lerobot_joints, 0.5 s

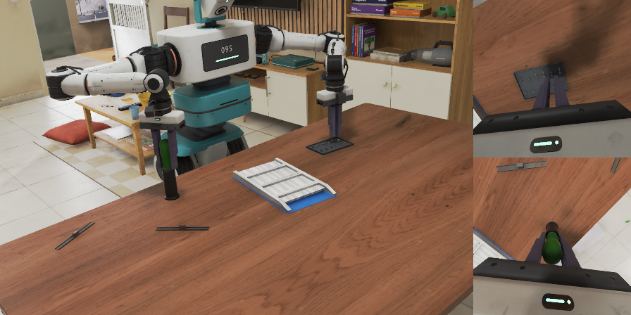R joints 90 94 -89 135 -89 91 -79, 286 -370 113, 0 0 -100, -86 -50 0, 35. L joints 66 67 -75 120 78 -89 39, 379 295 44, 0 0 -100, 22 98 0, 12. Torso joints 302. Base. Camera 1553 -1097 722, -73 57 -39, 64 77 -7
{"right_j1.pos": 90.2, "right_j2.pos": 94.0, "right_j3.pos": -89.1, "right_j4.pos": 135.4, "right_j5.pos": -89.1, "right_j6.pos": 91.1, "right_j7.pos": -78.9, "right_grip.pos": 27, "left_j1.pos": 66.2, "left_j2.pos": 66.8, "left_j3.pos": -75.2, "left_j4.pos": 119.9, "left_j5.pos": 78.4, "left_j6.pos": -88.6, "left_j7.pos": 39.4, "left_grip.pos": 9, "t1.pos": 302.5, "forward.pos": 0.0, "left.pos": 0.0, "turn_left.pos": 0.0}

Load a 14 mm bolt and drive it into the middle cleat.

{"right_j1.pos": 90.2, "right_j2.pos": 94.0, "right_j3.pos": -89.1, "right_j4.pos": 135.4, "right_j5.pos": -89.1, "right_j6.pos": 91.1, "right_j7.pos": -78.9, "right_grip.pos": 0, "left_j1.pos": 64.9, "left_j2.pos": 66.3, "left_j3.pos": -75.8, "left_j4.pos": 119.1, "left_j5.pos": 77.0, "left_j6.pos": -87.2, "left_j7.pos": 40.2, "left_grip.pos": 9, "t1.pos": 302.5, "forward.pos": -0.1, "left.pos": 0.0, "turn_left.pos": 0.0}
